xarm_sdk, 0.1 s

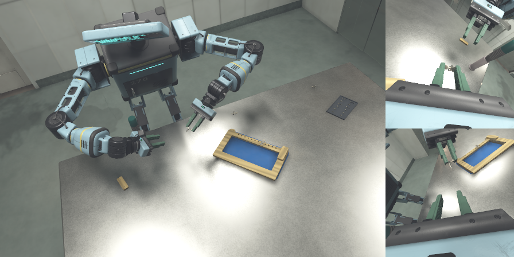R 518 -58 174, -27 81 -53, 96 24 -13, 34. L 498 98 165, 30 -79 -54, -84 -49 25, 24. Base. Camera 1403 -82 1197, -65 13 -75, 33 94 -12
right.set_servo_cartesian([517.8, -58.2, 174.3, -166.0, -57.2, 92.2])
right.set_gripper_position(261)
left.set_servo_cartesian([498.0, 97.7, 165.4, 155.3, -53.8, -39.5])
left.set_gripper_position(183)
base.move(0.0, 0.0, 0.0)

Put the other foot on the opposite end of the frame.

right.set_servo_cartesian([538.9, -87.4, 158.9, -156.6, -43.4, 76.4])
right.set_gripper_position(357)
left.set_servo_cartesian([518.2, 148.3, 152.9, 149.6, -39.6, -26.3])
left.set_gripper_position(0)
